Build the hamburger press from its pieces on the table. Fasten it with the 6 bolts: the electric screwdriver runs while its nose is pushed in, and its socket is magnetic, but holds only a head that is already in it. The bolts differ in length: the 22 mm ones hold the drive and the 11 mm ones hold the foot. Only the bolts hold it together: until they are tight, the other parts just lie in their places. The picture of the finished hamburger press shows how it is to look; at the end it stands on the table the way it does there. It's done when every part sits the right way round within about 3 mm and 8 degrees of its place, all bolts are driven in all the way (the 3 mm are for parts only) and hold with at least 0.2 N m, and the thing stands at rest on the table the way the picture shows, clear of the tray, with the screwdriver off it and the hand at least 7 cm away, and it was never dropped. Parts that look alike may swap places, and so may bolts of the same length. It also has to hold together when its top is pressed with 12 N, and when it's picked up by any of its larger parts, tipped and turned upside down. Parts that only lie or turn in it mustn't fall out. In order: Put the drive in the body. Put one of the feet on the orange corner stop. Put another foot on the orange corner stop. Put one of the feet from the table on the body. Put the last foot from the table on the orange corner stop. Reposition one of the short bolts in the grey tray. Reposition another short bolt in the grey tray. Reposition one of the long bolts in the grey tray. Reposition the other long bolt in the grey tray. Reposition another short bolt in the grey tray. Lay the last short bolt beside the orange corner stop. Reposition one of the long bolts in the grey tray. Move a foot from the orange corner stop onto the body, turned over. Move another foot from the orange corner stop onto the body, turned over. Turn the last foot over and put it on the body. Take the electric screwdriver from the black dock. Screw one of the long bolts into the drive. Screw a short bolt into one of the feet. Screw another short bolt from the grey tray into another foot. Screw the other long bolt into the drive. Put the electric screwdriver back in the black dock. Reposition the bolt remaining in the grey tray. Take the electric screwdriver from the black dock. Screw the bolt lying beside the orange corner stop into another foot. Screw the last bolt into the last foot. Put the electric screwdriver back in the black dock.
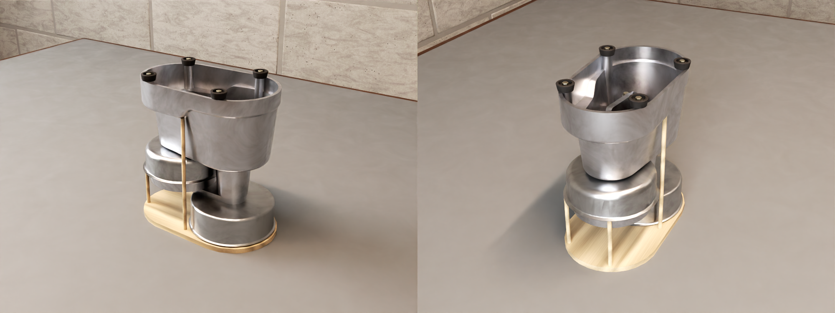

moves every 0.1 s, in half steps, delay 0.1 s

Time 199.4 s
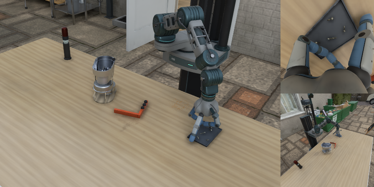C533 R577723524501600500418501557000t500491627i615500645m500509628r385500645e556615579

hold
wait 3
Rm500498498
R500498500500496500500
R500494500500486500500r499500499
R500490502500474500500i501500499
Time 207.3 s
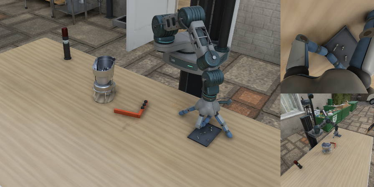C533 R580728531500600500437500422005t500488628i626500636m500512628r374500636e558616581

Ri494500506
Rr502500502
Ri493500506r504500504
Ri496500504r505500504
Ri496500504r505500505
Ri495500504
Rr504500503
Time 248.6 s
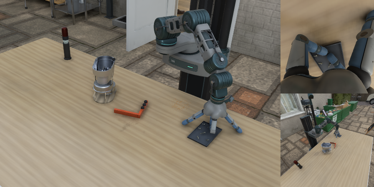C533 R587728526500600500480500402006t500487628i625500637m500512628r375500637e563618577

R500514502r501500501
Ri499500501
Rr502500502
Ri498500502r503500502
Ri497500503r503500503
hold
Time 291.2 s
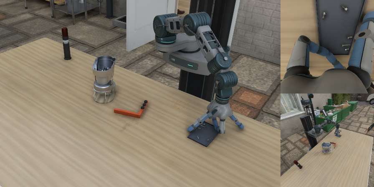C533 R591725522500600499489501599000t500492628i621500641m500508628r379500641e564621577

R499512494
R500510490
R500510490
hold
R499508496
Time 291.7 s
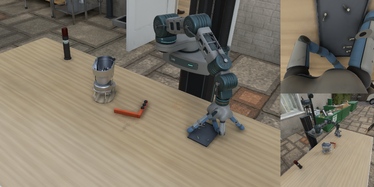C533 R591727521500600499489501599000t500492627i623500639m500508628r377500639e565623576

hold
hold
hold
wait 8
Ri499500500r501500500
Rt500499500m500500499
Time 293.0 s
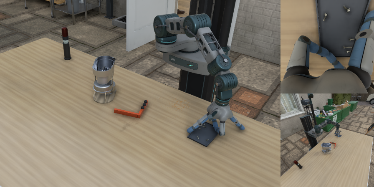C533 R591727521500600499489501599000t500492627i623500639m500508628r377500639e565623576

Rt500498500i501500499m500502499r499500499
Rt500496501i501500499m500503500r499500499
Rt500496501i501500499m500503500r499500499
Ri501500499r499500499
Rt500497502i501500499
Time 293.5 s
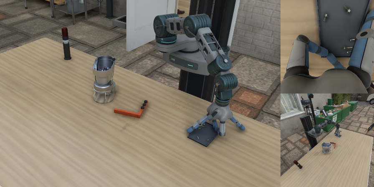C533 R591727521500600499489501599003t500490626i625500637m500511627r375500637e565623576

Rt500497502
Rt500497503
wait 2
Ri499500501r501500501
Rt500497504
hold
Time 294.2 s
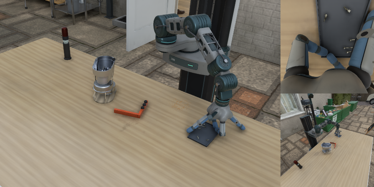C533 R591727521500600499489501599004t500488626i626500636m500512627r374500637e565623576

hold
Rt500497504i499500501r501500501
hold
Rr502500501
Rt500497505i498500501
Rr503500502
Ri497500502r504500503
Rt500496505i498500501r505500504
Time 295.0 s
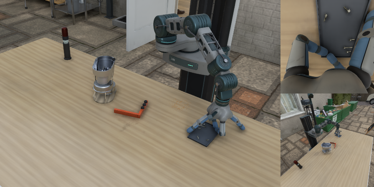C533 R591727521500600499489501599004t500489627i624500637m500512627r376500637e565623576

Ri500500499r504500503
Ri501500499
Rr502500502
Ri503500498
Rt500496504
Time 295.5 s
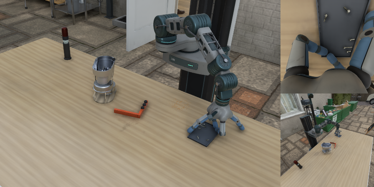C533 R591727521500600499489501599005t500488628i623500638m500512627r378500639e565623576

Ri499500501r501500501
Ri499500501r501500502
hold
Ri499500501r503500503
Ri500500501r499500500
Ri501500500
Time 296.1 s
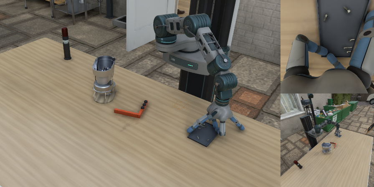C533 R591727521501600499489501599005t500488628i624500638m500512627r378500640e564623576

Ri499500501
Ri499500501r499500499
Rr501500500
Rt500497503r501500500
Rr499500499
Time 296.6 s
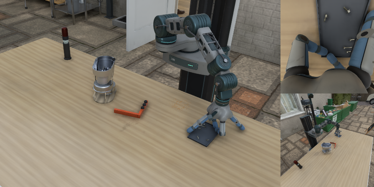C533 R591727520500600499489501599005t500488628i624500638m500512627r377500639e564623576

Ri500500499
Rr499500499
Ri499500500r500500501
Ri500500501
Ri500500501
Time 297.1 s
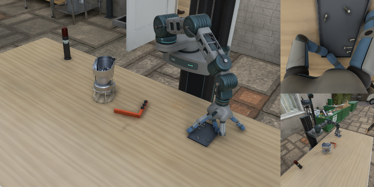C533 R591727520500600499489501599005t500488627i624500638m500512627r375500637e565623576

Ri501500499r501500501
Rt500496504i499500501r500500499
Ri499500500r501500501
Ri499500501
Rt500497504r501500501
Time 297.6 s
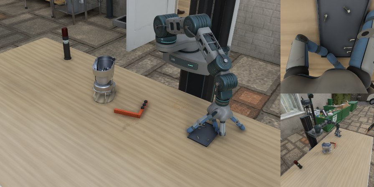C533 R591727521500600499489501599005t500488627i624500638m500512627r375500637e565623576

Ri499500501
hold
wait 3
Rt500497505
hold
Rr501500501
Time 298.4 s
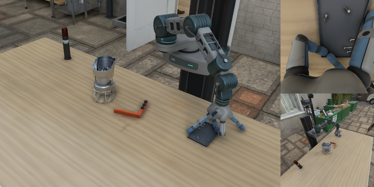C533 R591727520500600499489501599005t500488627i624500638m500512627r376500638e565623576

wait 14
Rt500496504
hold
hold
hold
hold
Rr501500501
hold
hold
Ri500500501
Rt500497504
hold
Ri501500500
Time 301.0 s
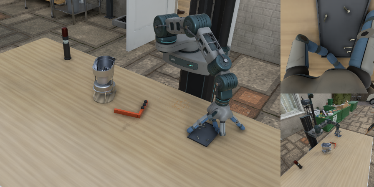C533 R591727520500600499489501599005t500488628i624500638m500512627r376500638e565623576

Ri501500499
Ri502500498
Ri500500499
Ri499500501
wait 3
Ri500500499
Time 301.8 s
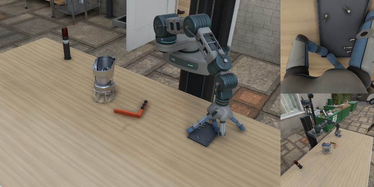C533 R591727520500600499489501599005t500488627i624500638m500512627r376500638e565623576

R500506502i501500499
R500494502i500500499
R498480500502502500500t500496504i500500501m500501501
R490468492500518500500t500497502m500501500
R480464484500538500500t500501497
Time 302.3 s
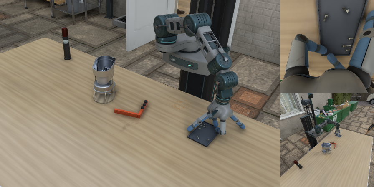C533 R591724520500600499491501600008t500485631i625500637m500512627r376500638e564622576

R473470480500554500500t500503496r500500499
R468478477500564500500
R468486477500570500500r499500499
R470490478502570500500r499500500
R470490478502568500500r500500501e486508491
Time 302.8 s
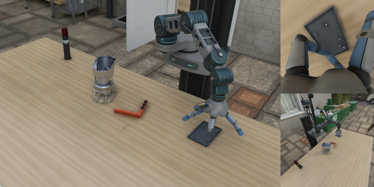C533 R583718515500600499544501590006t500487628i624500638m500513627r376500638e560619575

R468490478500568500500
R466492477500570500500
R465494473500568500500
R463504472500562502500
R461510474500554502500r500500499
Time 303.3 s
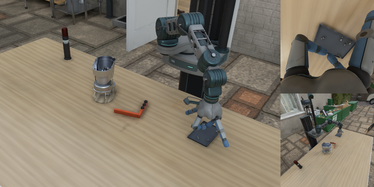C533 R574716509500600500589500546006t500487627i624500638m500513627r376500639e557620572

R472520484500532500500
R484526493
R496520499
hold
hold
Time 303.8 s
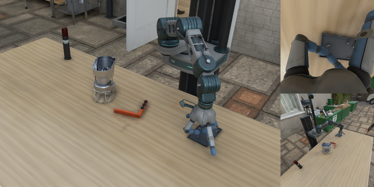C533 R569721506500600500596500528006t500487627i624500638m500513627r376500638e555623569

hold
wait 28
R498502502
R495510505
R492518510500502500500
R490522510
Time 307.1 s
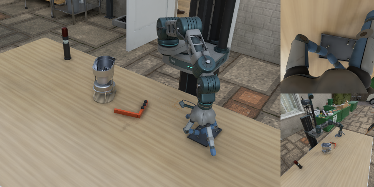C533 R568722507499600500596501528006t500487627i624500638m500513627r376500638e554623569

R494522510
R497520505
R498518502
R498518500
R500516500r499500499
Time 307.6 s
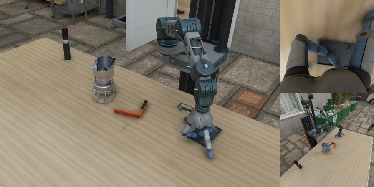C533 R567727508499600500596501528006t500487627i625500637m500513627r376500638e554625569

Rr499500499
R498512502
hold
Ri497500503r501500501
Rr502500502
hold
Ri496500503r503500502
Rr503500503
Rr505500505
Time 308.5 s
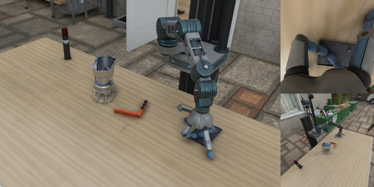C533 R567728508499600500596501528006t500487627i626500636m500513627r373500635e554626568

Rr505500504
Ri498500502r506500506
Rr507500506
hold
Ri497500503r506500505
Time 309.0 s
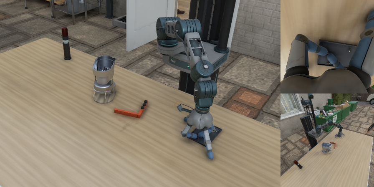C533 R567728508499600499596501528006t500487627i627500635m500513627r374500636e554626569

Ri495500505r507500506
Ri494500506
hold
Ri492500507r507500506
Ri491500508
Ri491500508r508500507
Ri491500508
Ri490500509
hold
Ri490500509
Ri489500509
hold
Ri489500509
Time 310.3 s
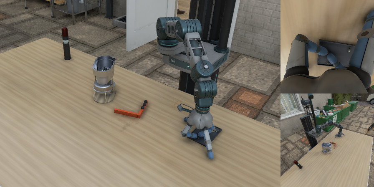C533 R567728508499600500596501528006t500487627i625500637m500513627r374500636e554626568

Ri489500510
Rr509500508
hold
Ri490500508r509500509
hold
Rr511500510
